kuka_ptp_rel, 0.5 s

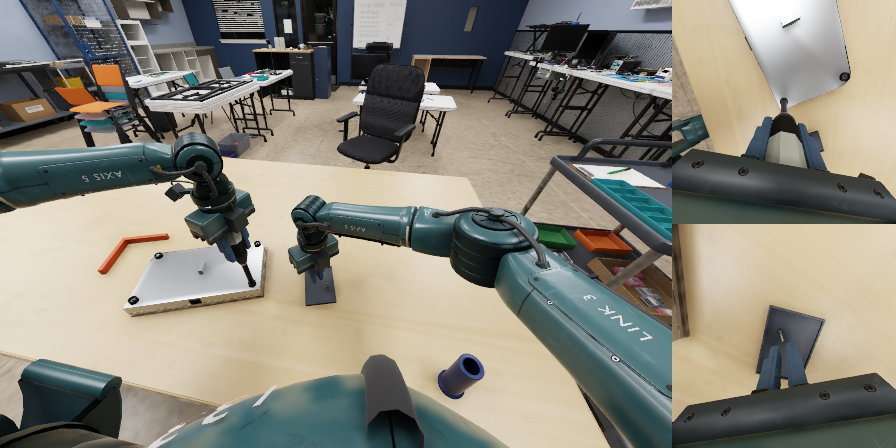R joints 81 -12 -102 59 -93 77 27, 452 126 34, 0 0 -100, 71 -71 0, 10. L joints 104 65 -105 117 -85 86 125, 398 278 166, 0 0 -100, 96 -29 0, 33. Torso joints 346. Base. Head 10 41. Camera 112 14 522, 74 13 -65, 17 -98 0

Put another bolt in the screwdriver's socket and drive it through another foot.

R: PTP_REL {A1 0.04, A2 0.08, A3 0.00, A4 0.18, A5 -0.02, A6 -0.01, A7 0.10}
R: GRIP(9.9)
L: PTP_REL {A1 0.71, A2 -0.10, A3 0.59, A4 0.05, A5 0.80, A6 0.94, A7 0.15}
L: GRIP(0.0)
